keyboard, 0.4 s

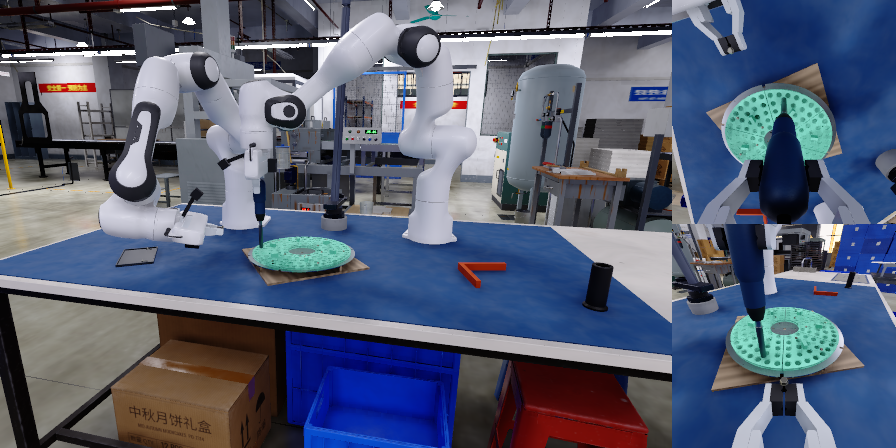R -317 277 1009, 95 17 26, 26 0 -97, 2. L -218 169 1079, 0 100 -1, -3 1 100, 36. Camera 380, 0 24 97, 100 -1 0

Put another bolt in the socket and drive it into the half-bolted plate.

R> x2 L> a11 r43 s8 x9
